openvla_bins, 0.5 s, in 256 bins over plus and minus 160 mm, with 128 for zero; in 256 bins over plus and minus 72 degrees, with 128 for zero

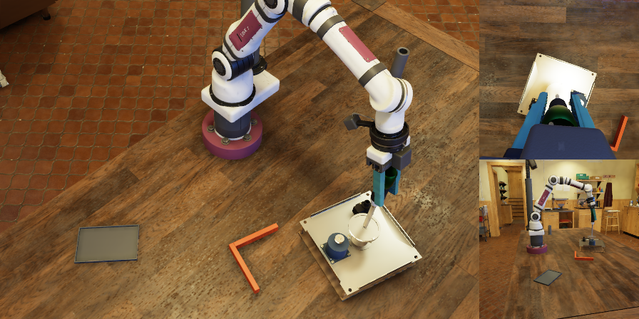R 298 70 1038, 16 75 65, -76 51 -41, 34. Camera 1880, 2 -61 -79

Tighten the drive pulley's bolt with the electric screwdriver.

128 130 130 128 128 128 0
